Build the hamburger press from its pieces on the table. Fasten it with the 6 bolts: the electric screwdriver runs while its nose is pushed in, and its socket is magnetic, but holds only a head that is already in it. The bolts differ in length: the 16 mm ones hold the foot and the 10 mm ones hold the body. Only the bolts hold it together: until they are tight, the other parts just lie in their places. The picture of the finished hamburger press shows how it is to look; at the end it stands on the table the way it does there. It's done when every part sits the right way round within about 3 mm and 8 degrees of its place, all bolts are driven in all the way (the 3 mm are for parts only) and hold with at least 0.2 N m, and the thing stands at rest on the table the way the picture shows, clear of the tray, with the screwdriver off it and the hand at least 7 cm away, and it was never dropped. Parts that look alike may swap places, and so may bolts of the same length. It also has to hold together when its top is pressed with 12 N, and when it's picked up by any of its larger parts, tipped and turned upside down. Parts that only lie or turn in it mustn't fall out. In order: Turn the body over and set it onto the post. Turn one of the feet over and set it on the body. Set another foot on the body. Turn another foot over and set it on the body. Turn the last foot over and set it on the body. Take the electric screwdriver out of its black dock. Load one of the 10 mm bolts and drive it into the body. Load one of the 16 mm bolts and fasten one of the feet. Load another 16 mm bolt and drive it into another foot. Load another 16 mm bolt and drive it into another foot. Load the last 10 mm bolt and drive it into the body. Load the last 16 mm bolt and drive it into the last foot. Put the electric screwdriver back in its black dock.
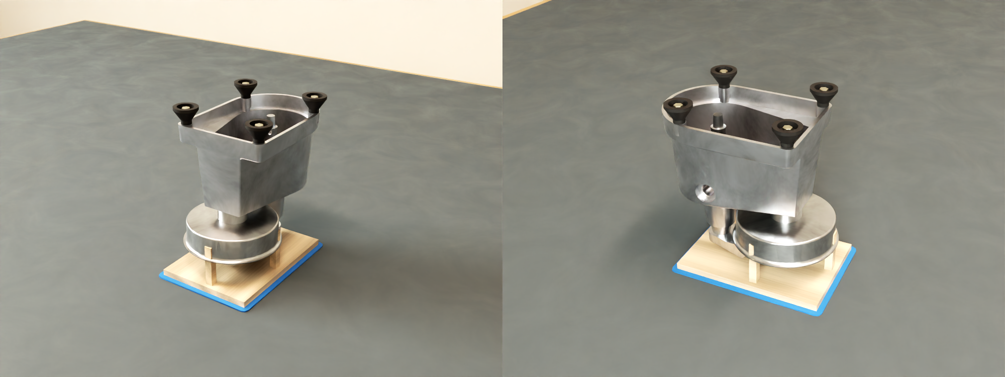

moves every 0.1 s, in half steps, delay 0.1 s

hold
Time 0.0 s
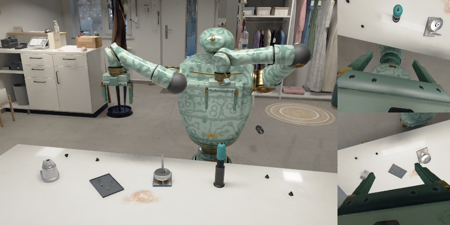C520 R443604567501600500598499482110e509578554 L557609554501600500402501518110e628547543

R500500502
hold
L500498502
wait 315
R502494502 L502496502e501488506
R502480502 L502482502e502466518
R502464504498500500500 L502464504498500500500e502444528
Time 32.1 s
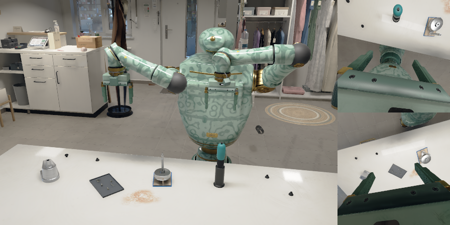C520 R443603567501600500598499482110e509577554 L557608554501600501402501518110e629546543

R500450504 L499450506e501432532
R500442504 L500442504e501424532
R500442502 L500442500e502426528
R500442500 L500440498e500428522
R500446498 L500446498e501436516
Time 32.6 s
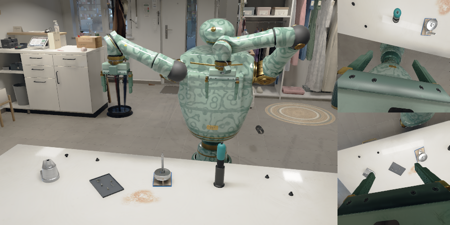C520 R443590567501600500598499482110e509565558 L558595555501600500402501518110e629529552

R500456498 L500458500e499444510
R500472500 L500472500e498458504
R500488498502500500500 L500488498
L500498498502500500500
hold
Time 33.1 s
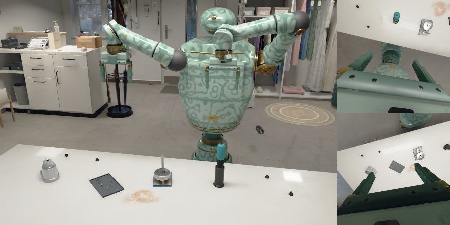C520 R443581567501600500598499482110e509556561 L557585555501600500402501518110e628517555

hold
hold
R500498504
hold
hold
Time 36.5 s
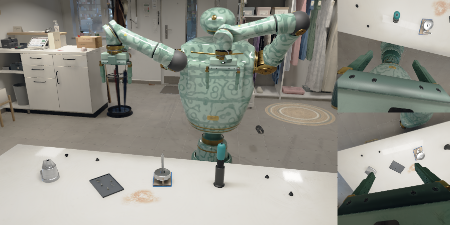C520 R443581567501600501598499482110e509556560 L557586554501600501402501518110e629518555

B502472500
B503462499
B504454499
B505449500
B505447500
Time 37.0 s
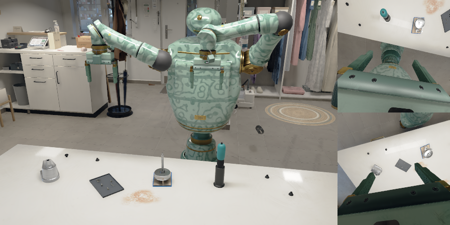C520 R424581569501600501598499482110e493556562 L538586556501600501402500518110e612518557

B505447500
B504450499
B504457499
B503465500
B502476500
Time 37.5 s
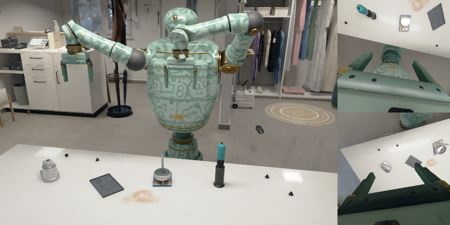C520 R398581572501600500598499482110e466556565 L512586559501600501402501518110e585518559

B501487500
hold
hold
hold
hold
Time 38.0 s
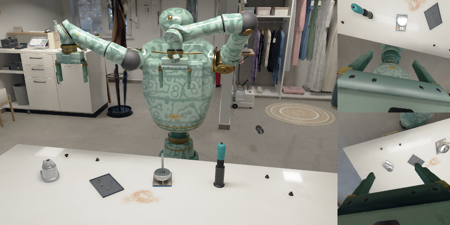C520 R394581572501600501598499482110e460556566 L508586559501600501402501518110e579518560

hold
hold
hold
hold
hold
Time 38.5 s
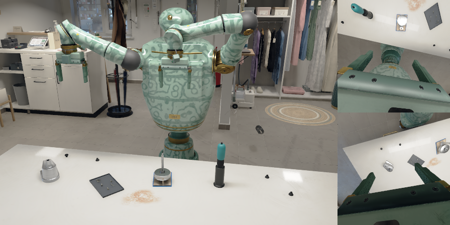C520 R393581572501600501598499482110e460556566 L508586559501600501402501518110e579518560

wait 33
R497500506502500500500
R493504513506500503500
R486506523512500505500
R479508532519500508500
R472508542525500508500
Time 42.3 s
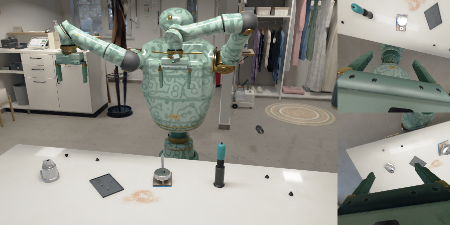C520 R392582575499600505598502482110e459558565 L508586559501600501402501518110e579518560

R467508553531498511500
R462506563537498511500e476540498
R458500571543498514500
R455490576549498514500
R455480582557498517500
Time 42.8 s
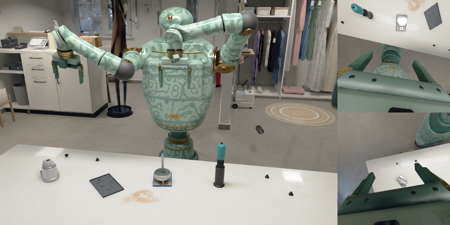C520 R383583589489593535598516486110e452568565 L508585559501600501402501518110e579517560

R453466584565496518500e465572509
R453450582571494518500
R455432574577494519500
R461414561583494519500
R467398539591494518500
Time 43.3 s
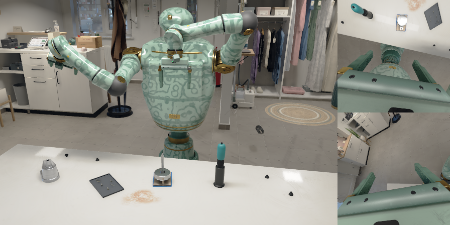C520 R370572610475554580594534506110e442587568 L508586559501600501402501518110e579518560

R473384512599494518500
R480380476605494517500
R490386435611494518500
R499400394617494516500
R509426350623494515500e451588600
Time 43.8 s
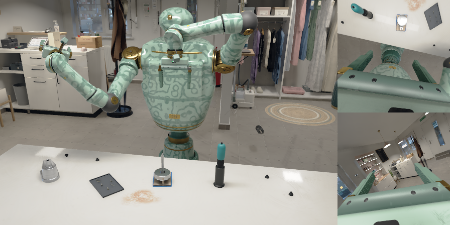C520 R364543609468467589587526541110e430611582 L508586559501600501402501518110e579518560

R516466317627496513500
R513516296632498511500e447566624
R502570289636500510500e438550637
R482614314632504505500e430526641
R458638352626508503500e424500638
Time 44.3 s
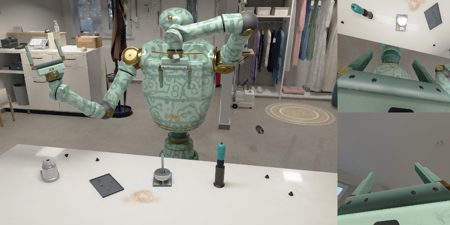C520 R366540561474404502586478547110e417629611 L508586559501600501402500518110e579518560

R441644391618512502500e417474631
R434644424614512504500e414448619
R440638449610506505500e417428605
R455638468610500509500
R475640486609494513500e430400572
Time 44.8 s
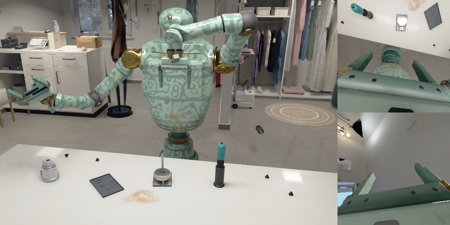C520 R351578533472449418589455497110e396621643 L508586559501600501402501518110e579518560

R494642501605488513500e439396551
R511644515603480513500e451402528
R515640531597478510500e465422507
R512628543586478507500e477448490
R506616543572480504500e488480475
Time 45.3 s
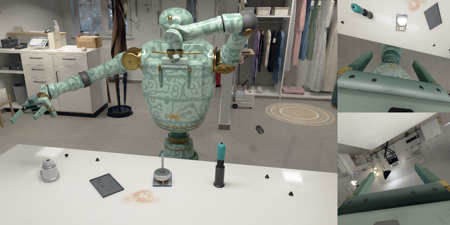C520 R350615535485535408595481477110e381597655 L508586560501600501402501518110e579518560

R505600533558484501500e499508462
R511584517548484498500e506524450
R520568504542482498500e509528443
R529554494536480499500
R533540489534478501500
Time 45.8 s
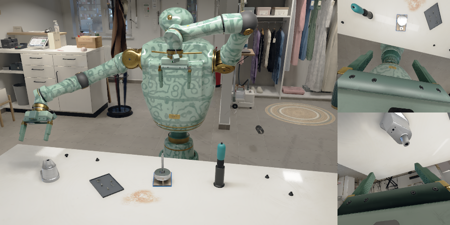C520 R353643541499579438599492489110e382600641 L508586560501600501402501518110e579518560

R533526487532478503500
R533516485530476505500
R531508485528474506500
R527500484526474506500
R523492486523476508500
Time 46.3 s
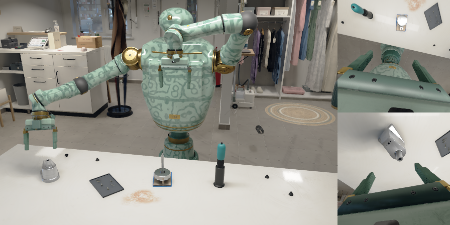C520 R361648537507592460600496508110e384601627 L508586559501600501402501518110e579518560

R521484488521476510500
R517480491521476510500
R512478495521476510500e508476455
R510476499519476508500
R508476505519478508500
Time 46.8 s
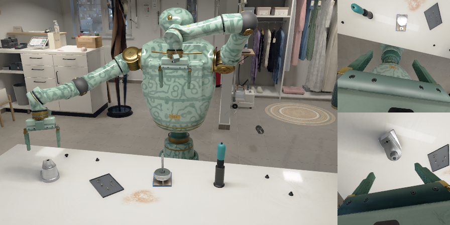C520 R366644534506598482596500530110e387597613 L508586559501600501402501518110e579518560

R505478506517480508500e504478474
R501478506514482505500
R499480506512484505500
R499484506510488505500
R500488504508492503500
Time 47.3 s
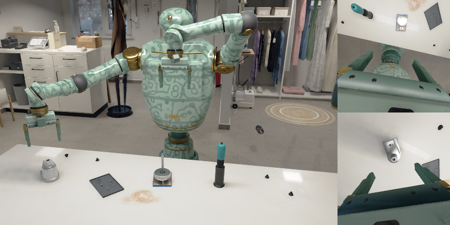C520 R367639535502600497588500547110e388592607 L508586559501600501402501518110e579518560

R500492502e499488494
R500496502502498500500
hold
hold
hold
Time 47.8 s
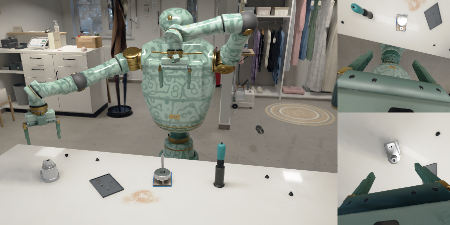C520 R367637536501600501586499550110e388590605 L508586559501600501402501518110e579518560

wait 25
L498500504502500502500
L495502510506502504500
L491504515509502507500
L486506519511502509500e506526480
L484506523515504513500
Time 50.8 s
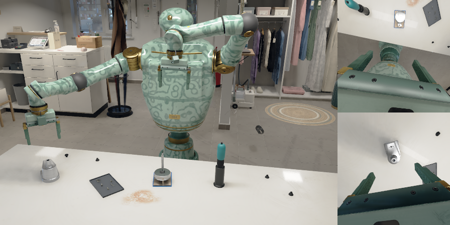C520 R367637536501600501586499550110e388590605 L506586562497600506402496519110e579519559

L482506529521504516500e513542471
L479504534525504518500e515550469
L477502536526502522500e517558469
L475498536528502524500e521566470
L475490534532500527500e523574470
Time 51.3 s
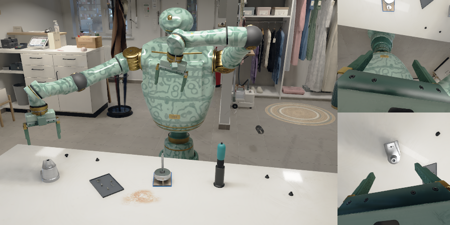C520 R367637536501600501586499550110e388590605 L500588570481595526405476519110e583531552

L477486532536498529500e526582472
L482480529535496531500e530588476
Re500500500 L484476523537494533500e534596483
L489470513539490533500e535600491
L494466503539488535500e540600499
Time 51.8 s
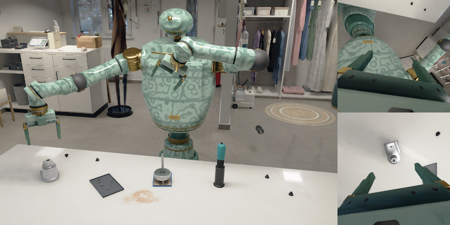C520 R367637536501600501586499550110e388591605 L495582577456573552416446503110e590553545

L501470494539484535500e542606508
L506470480539480533500e545606518
L515470469539476531500e548604530
L523476462537474531500e551598540
L530484452538470529500e552592549
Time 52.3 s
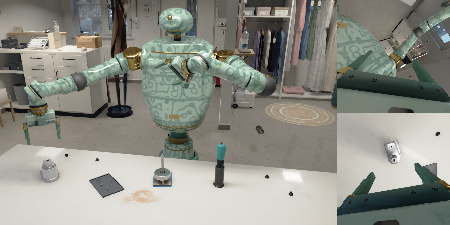C520 R367637536501600501586499550110e388590605 L496574572428534561438429467110e601580548

L537492445536468527500e553586557
L543500439534466523500e553578565
L551508438531464519500e554566573
R500498502 L557516441529464517500e554552577
L561522443527464512500e553542579
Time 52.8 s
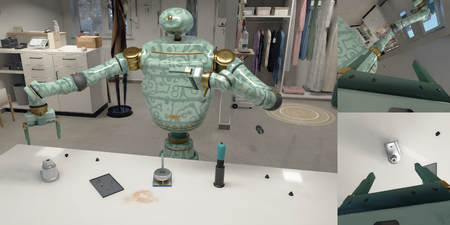C520 R367637536501600501586499550110e388590605 L508574557408500539470434431110e616601564

L561528447525464508500e549532578
L560532457526468504500e546522578
L561534467526472502500e544512576
L558536479526476500500e540504572
L551536488528480498500e537500565
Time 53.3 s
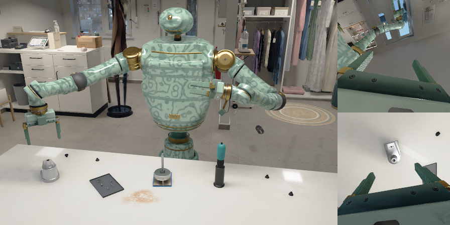C520 R367637536501600501586499550110e388590605 L524582545401489509497452412110e629608585

L545532496528484496500
L542530502528486496500e527490557
L538528505526490498500
L534526507526492498500
L527522508524492496500
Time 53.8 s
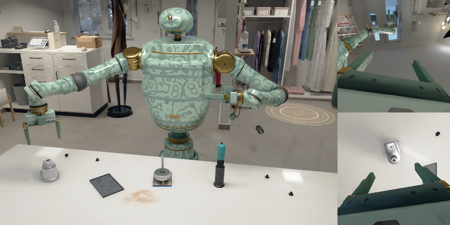C520 R367637536501600501586499550110e388590605 L536590544401491493509476403110e637606601

L523520510520494496500
L519518510518496498500
L517516510516496497500
L513512509514496497500
L511510509512498497500
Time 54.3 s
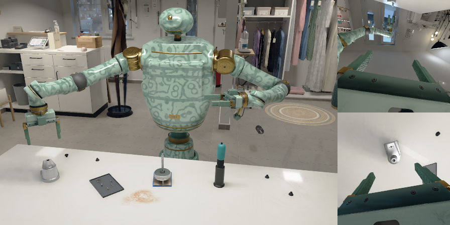C520 R367637536501600501586499550110e388590605 L542596547401497486514495401110e643600610

L509508507510498497500
L506506504506498499500
L504504504504498498500
hold
hold
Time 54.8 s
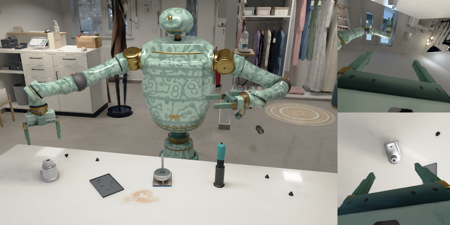C520 R367637536501600501586499550110e388590605 L543597548401500484516501401110e644598613

hold
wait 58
R500504500 L502506500
R500512500500500500476 L502514500500500500482e492518505
R500526500 L500528500e485534511
R500540502 L500542500e479546514
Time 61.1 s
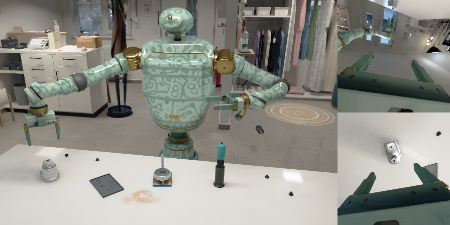C520 R367640536501600501586499550086e389591605 L544600548401500484516501401092e642601614

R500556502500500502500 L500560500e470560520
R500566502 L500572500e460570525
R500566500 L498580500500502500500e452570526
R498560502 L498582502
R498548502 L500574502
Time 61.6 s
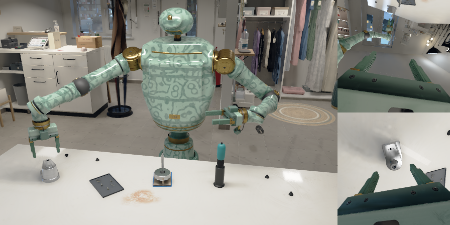C520 R367655536500600501586499550086e391596605 L543617547401499485515501401092e634615619

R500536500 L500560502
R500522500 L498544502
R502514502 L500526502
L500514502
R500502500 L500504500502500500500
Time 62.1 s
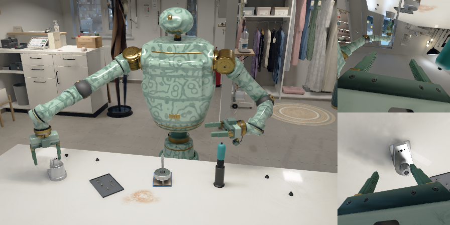C520 R367662536500600501586500551086e393599604 L543630548401499485515501401092e628622621

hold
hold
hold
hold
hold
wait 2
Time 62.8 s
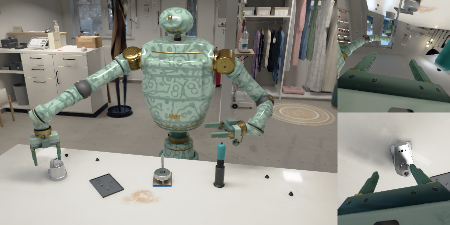C520 R367663536500600501586500550086e393599603 L543630548401499485515501401092e628622621

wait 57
R502498502
R510500505
R520500506500502500500
R527500508
R527500510500504500500
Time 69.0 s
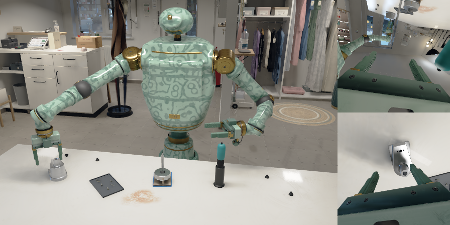C520 R369663537500600501587500550086e393600605 L543630548401499485515501401092e628622621

R525498510
R521498510
R512498505
hold
hold
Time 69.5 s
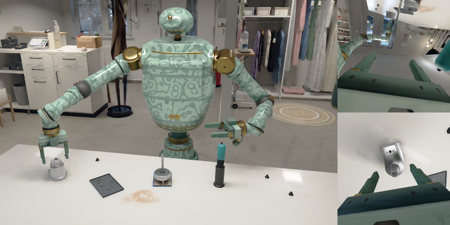C520 R375662539500600501588500548086e391601610 L543630548401499485515501401092e628622621

hold
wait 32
R500502500
R500506500
R502514500
R502522502
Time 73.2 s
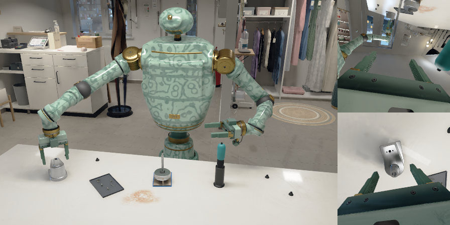C520 R375663538500600501587500549086e391602609 L543630548401499485515501401092e628622621

R500528502
R500530502
R500530502498498500500
R502526502
R500518500
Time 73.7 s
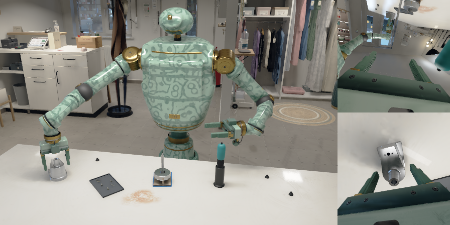C520 R375672539500600500587500549086e393605609 L543630548401499485515501401092e628622621

R500512500
R500506500500500500500
hold
R500498500
R500498500500500500460
R500498500500500500460
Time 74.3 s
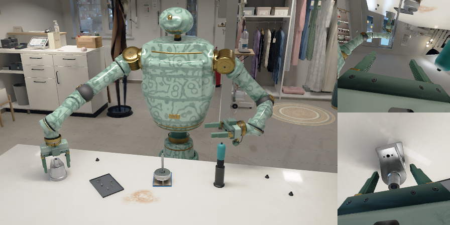C520 R375674539500600500587500549086e394605608 L543630548401499485515501401092e628622621

R500498500500500500460
R500498500500500500490
R500498500500500500490
R500498500500500500490
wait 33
R500494500
R500490502
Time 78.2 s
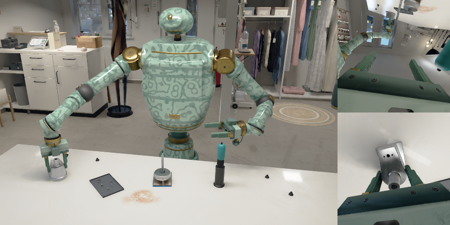C520 R375674539500600500587500549061e394605608 L543630548401499485515501401092e628622621

R502478502
R504468502
R512458499500496496500
R524454498501492492500
R544456500501488488500
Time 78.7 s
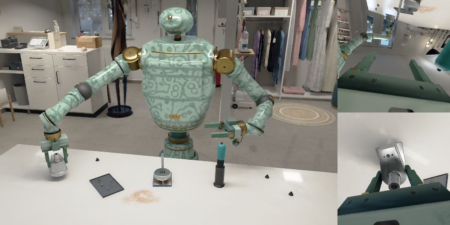C520 R377666539502600500586498551061e392603610 L543630548401499485515501401092e628622621

R564460501502484482500
R584464501502478476500
R598468500502474472500
R606470503501474468500
R608472507499474468500
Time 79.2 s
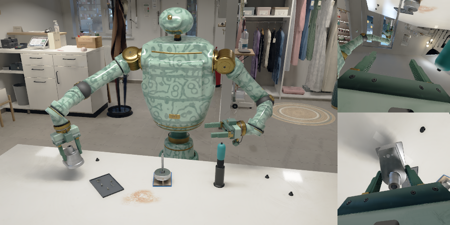C520 R397657539521598503573482566061e391602610 L543630548401499485515501401092e628622621

R610472507497472468500
R612472506495472467500
R610470501495474467500
R610466501493474465500
R610466501491476467500
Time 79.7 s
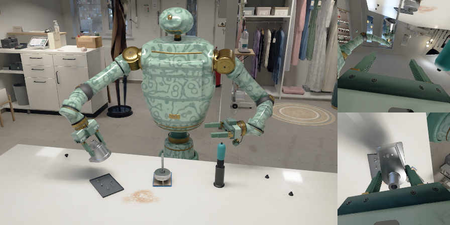C520 R429649540549587508545467583061e394606608 L543630548401499485515502401092e628622621

R612468502489476467500
R612466504489476465500
R610466503487478465500e535534485
R608464505487480467500
R610464505485480467500
